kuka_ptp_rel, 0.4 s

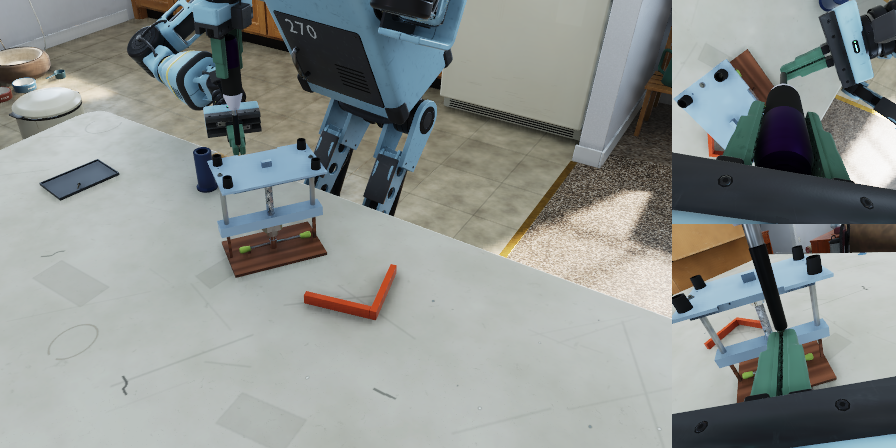R joints 81 24 -87 115 -15 -36 -107, 469 114 165, 57 81 -16, 82 -58 0, 2. L joints 138 32 -91 100 111 -96 -5, 476 123 335, 0 -3 -100, -96 -28 1, 37. Torso joints 411. Base. Camera 1160 980 762, -61 -54 -58, -66 75 -1

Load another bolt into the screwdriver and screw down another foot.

R: PTP_REL {A1 0.40, A2 0.19, A3 -0.17, A4 -0.08, A5 0.40, A6 0.62, A7 -0.06}
R: GRIP(0.0)
L: PTP_REL {A1 -0.27, A2 0.04, A3 -0.06, A4 0.14, A5 -0.25, A6 0.19, A7 0.04}
L: GRIP(0.7)
